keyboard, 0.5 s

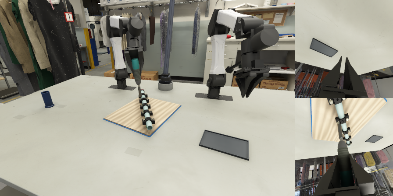R -57 198 729, 9 75 -65, 100 -8 5, 31. L 366 253 564, -2 91 -42, 100 0 -5, 12. Camera 381, -2 41 91, 100 4 0

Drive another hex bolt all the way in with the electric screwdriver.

R> a2 f6 s1 x10
